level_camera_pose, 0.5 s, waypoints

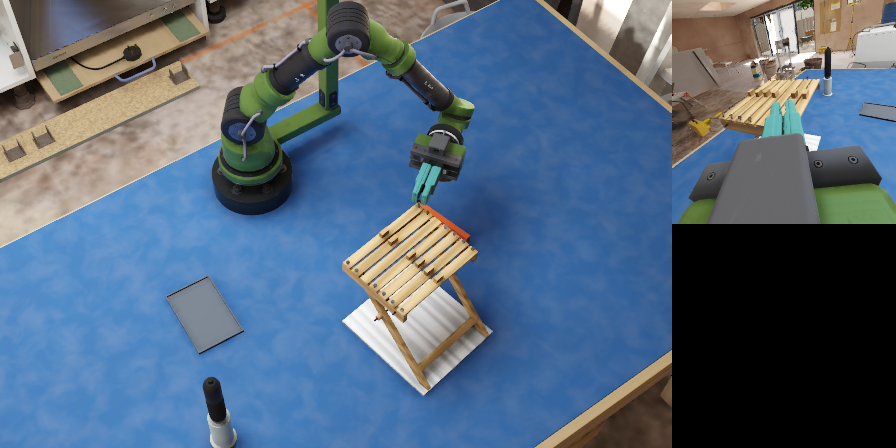R 159 1372 1057, -36 -2 -93, -93 0 36, 6. Camera 1605, 0 81 59, 100 0 0
R540843514464498407407500536006

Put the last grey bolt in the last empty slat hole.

R540844514464498407407500536000
